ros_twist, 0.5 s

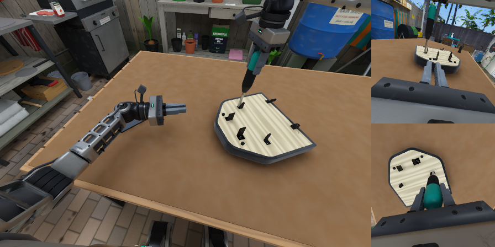R 582 -190 239, 0 1 -100, 97 24 0, 35. L 501 43 113, 17 -98 0, -98 -17 0, 9. Base. Head 4 50. Camera 116 5 485, 64 4 -77, 7 -100 0

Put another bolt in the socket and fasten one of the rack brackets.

right_twist: {linear: {x: 0.001, y: 0.001, z: -0.011}, angular: {x: 0.00, y: 0.00, z: 0.00}}
right_gripper: {position: 0.025}
left_twist: {linear: {x: 0.000, y: 0.000, z: 0.000}, angular: {x: 0.00, y: 0.00, z: 0.00}}
left_gripper: {position: 0.010}
cmd_vel: {linear: {x: 0.000, y: 0.000}, angular: {z: 0.000}}
head: {pan: 0.00, tilt: 0.00}
